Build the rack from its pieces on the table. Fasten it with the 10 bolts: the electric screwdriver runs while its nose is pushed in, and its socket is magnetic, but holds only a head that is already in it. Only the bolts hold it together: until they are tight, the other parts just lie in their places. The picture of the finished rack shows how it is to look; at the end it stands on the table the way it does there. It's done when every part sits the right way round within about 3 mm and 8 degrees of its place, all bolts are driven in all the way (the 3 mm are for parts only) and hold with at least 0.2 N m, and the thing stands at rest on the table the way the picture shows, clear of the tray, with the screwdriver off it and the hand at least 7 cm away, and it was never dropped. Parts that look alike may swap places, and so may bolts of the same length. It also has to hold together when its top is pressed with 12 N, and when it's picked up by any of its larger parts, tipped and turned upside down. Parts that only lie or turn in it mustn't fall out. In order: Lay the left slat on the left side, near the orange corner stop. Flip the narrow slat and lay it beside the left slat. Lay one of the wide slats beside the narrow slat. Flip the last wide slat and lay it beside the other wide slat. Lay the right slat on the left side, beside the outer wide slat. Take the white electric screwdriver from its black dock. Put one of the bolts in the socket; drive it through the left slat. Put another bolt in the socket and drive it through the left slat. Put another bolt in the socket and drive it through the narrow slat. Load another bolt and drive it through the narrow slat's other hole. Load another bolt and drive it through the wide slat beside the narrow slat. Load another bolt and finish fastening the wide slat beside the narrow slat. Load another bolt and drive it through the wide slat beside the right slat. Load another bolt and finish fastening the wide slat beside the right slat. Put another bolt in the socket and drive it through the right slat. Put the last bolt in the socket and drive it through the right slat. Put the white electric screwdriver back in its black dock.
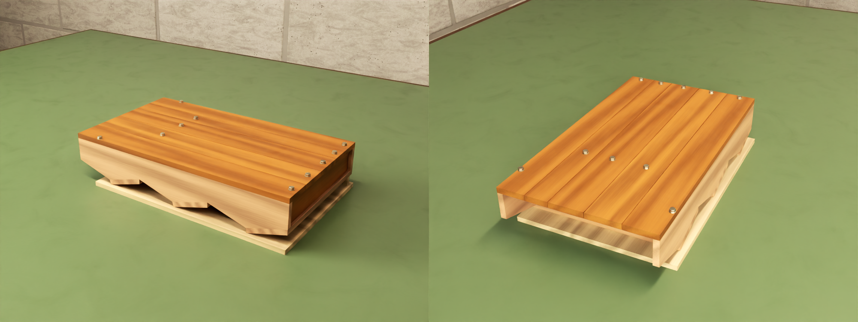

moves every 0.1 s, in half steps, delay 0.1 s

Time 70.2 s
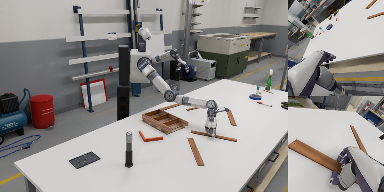C518 R629699625515598490460496408017t517526606i517570607m506545564r490543556l478541551e563651700 L617648893500600500406500533096t515512623i521394624m504394625r487393622l472396602e530634940

Rm500500499l500501500
R500508500
hold
R500508500500500500500
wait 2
Re507504508
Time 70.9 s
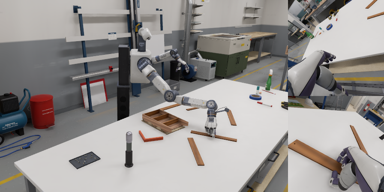C518 R629699625515598490460496408017t517526606i517570607m506545563r490543556l478542551e563652700 L617648893500600500406500533096t515512623i521394624m504394625r487393622l472396602e530634940

hold
hold
hold
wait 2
R500506500
